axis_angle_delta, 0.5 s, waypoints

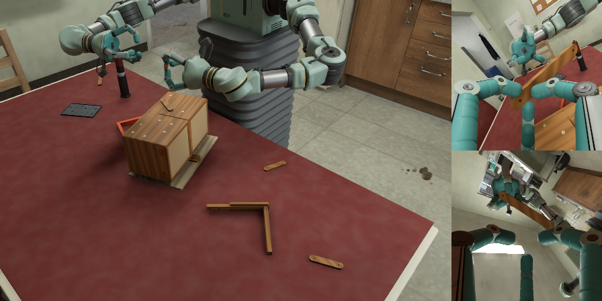R 564 11 389, -44 90 -1, -90 -44 0, 34, tips 0 -25 133, 22 12 133, -22 13 133. L 562 142 378, 19 -98 -1, -98 -19 -1, 18, tips 0 15 129, 16 -7 130, -16 -7 130. Base. Camera 1174 959 835, -57 -54 -61, -68 73 -1

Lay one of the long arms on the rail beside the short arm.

right position: -6.9 6.7 -1.4; rotation: 0.03 -0.96 0.29 2.0; gripper: 3.5; thumb: 0.0 0.0 0.1; index: 0.0 0.0 0.0; middle: 0.0 0.0 0.0
left position: 0.0 0.0 0.0; gripper: 0.3; thumb: 0.0 0.0 -0.1; index: -0.6 0.1 -0.3; middle: 0.7 0.1 -0.3
